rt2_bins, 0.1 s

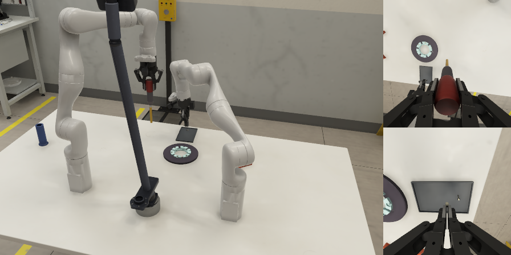R 625 2 72, -6 -13 -99, 100 4 -6, 2. L 422 131 355, 0 0 -100, -15 99 0, 34. Camera -1001 -411 991, 85 20 -49, 24 -97 2

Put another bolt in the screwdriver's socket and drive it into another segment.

0 122 122 133 140 131 131 255 128 128 128 128 128 128 183
